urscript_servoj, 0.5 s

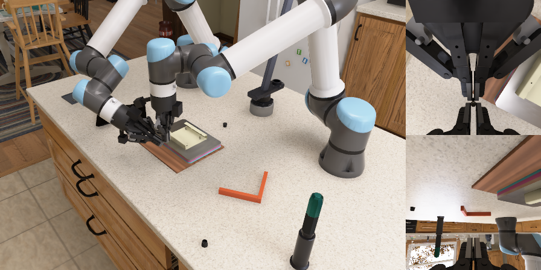R joints 12 35 90 95 32 55, 559 36 121, -45 77 -46, -87 -50 0, 2. L joints 23 18 99 117 90 -37, 541 66 149, 0 0 -100, -87 -50 0, 6. Camera 1036 817 761, -54 -62 -57, -76 65 1
servoj([0.2150, 0.6159, 1.5761, 1.6595, 0.5582, 0.9612]) # right
rq_move(250) # right
servoj([0.4098, 0.3180, 1.7235, 2.0422, 1.5739, -0.6400]) # left
rq_move(237) # left

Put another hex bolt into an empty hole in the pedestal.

servoj([0.2157, 0.6167, 1.5746, 1.6597, 0.5578, 0.9623]) # right
rq_move(210) # right
rq_move(255) # left
